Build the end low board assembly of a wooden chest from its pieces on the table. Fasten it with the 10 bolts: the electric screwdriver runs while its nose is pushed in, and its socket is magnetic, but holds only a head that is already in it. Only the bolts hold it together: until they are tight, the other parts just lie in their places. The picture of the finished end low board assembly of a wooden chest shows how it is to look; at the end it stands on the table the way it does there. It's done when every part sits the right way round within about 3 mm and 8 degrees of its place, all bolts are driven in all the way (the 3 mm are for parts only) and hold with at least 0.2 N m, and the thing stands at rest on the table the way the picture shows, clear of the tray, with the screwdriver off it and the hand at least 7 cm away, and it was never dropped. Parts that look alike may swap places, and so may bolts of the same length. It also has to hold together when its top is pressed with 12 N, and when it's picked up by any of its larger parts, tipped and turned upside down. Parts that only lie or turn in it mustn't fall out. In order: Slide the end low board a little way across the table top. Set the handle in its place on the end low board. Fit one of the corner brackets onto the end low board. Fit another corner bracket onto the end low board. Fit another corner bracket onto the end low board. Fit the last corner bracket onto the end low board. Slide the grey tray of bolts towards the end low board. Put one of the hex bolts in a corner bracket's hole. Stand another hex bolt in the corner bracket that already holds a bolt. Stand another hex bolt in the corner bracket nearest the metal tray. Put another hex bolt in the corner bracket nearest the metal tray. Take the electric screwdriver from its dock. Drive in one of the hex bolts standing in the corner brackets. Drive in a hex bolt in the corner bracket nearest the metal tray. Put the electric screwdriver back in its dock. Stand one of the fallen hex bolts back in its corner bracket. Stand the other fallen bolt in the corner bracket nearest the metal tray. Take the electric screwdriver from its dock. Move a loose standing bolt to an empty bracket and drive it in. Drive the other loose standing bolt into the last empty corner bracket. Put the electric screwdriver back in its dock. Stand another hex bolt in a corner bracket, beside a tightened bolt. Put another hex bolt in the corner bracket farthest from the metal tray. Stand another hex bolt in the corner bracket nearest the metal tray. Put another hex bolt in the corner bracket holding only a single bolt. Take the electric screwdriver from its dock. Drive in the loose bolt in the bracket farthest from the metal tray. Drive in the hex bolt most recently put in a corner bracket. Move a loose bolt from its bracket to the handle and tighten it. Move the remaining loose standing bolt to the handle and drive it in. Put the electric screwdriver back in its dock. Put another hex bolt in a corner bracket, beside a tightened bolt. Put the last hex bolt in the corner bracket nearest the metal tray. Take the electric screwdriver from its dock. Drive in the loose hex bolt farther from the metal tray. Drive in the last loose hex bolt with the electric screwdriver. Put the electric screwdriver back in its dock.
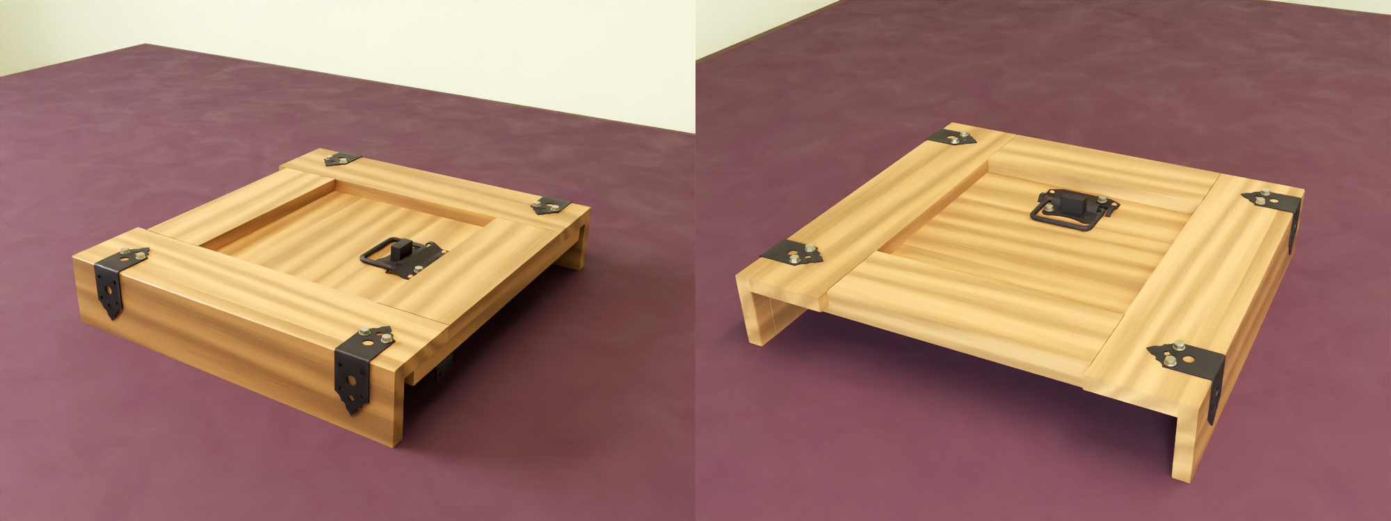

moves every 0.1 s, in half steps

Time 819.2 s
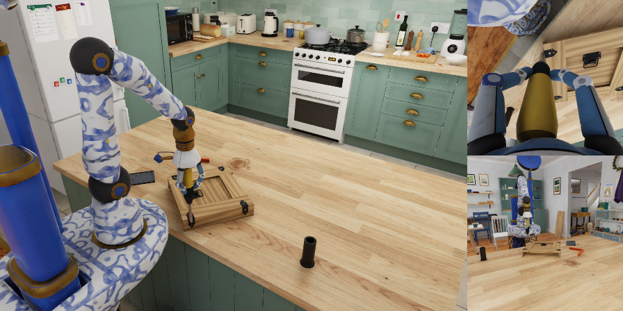C530 R463670496501600501534499594029t500469646i516507646m483508646e419549450

R498498507
hold
hold
R500496497
R503496492
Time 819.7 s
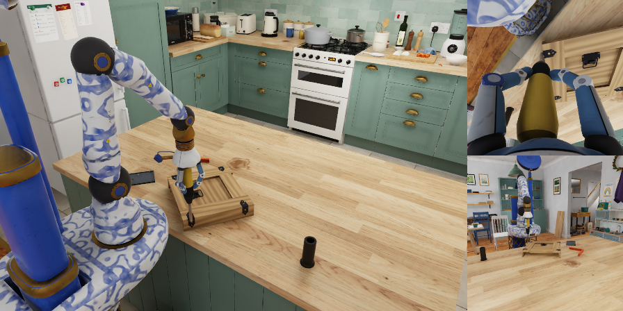C530 R463670497501600501534499594029t500469646i516507646m483508646e419549450

R505492490
R504484493
R503476494
R500470497
R499476499
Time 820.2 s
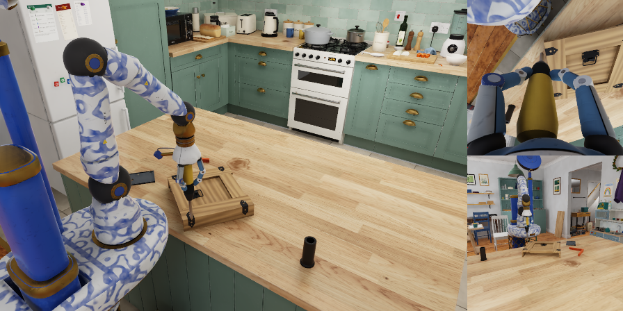C530 R463666495501600501534499594029t500469646i516507646m483508646e416549447

R500488500
hold
R500496500
Rm530476474
hold
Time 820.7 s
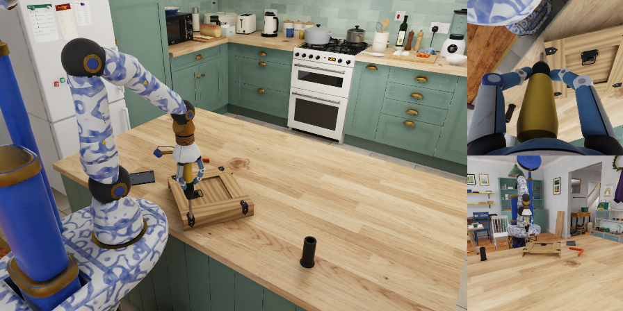C530 R463664495501600501534499594029t500469646i516507646m483508646e416549446

R502496511i473477476
R509496530
R513494543
R514494544
R509496533
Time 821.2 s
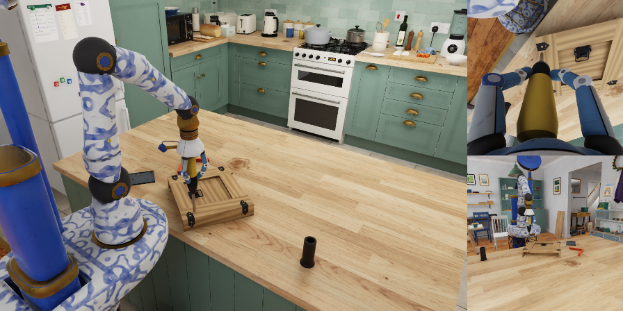C530 R466664504500600500534499594029t500469646i516507646m483508646e420549451

R504498516
hold
hold
hold
hold
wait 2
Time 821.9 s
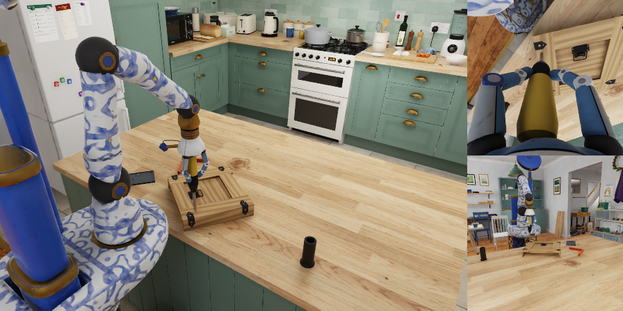C530 R466664505501600501534499594029t500469646i516507646m483508646e421549452

hold
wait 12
R500496500
hold
R497496500
R487498498
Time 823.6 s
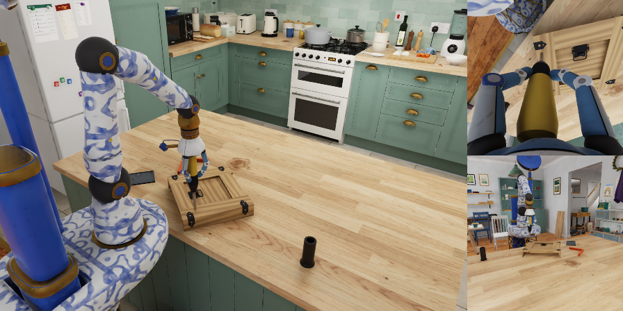C530 R466664505501600501534499594029t500469646i516507646m483508646e421549452

R482498498
R482500498
R486502499
R492506500
R497506500
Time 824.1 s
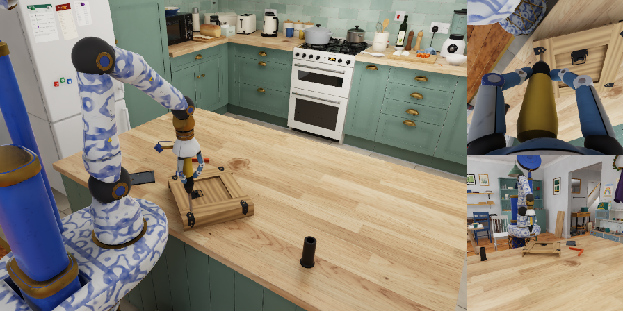C530 R462665505501600501534499594029t500469646i516507646m483508646e420549451

hold
hold
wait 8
R503496500
hold
R500496500
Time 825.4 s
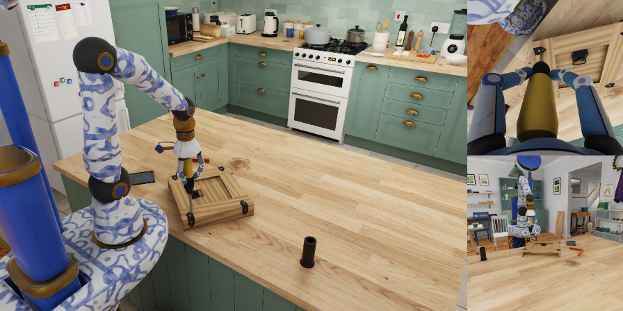C530 R462665505501600501534499594029t500469646i516507646m483508646e420549452

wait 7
R500500500
hold
R500502500
R500502500
R500502500
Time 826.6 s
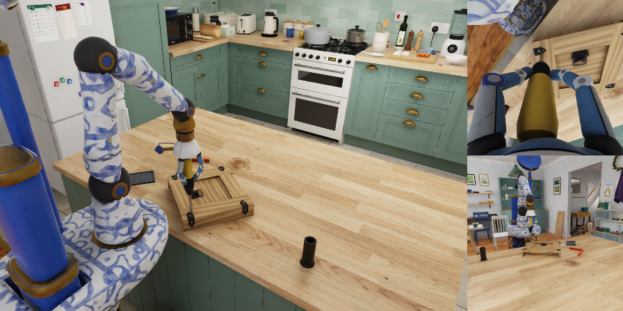C530 R462666505501600501534499594029t500469646i516507646m483508646e420549452

R500502500
R500502500
R500502500
R500500500
R500496500
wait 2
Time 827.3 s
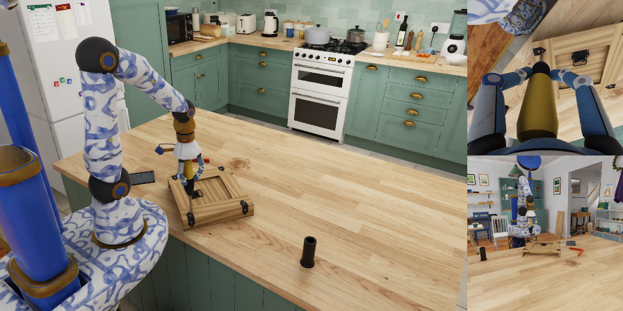C530 R462667505501600501534499594029t500469646i516507646m483508646e421549453

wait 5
R499498499
hold
R499498499
R499498499
hold
R501500499
hold
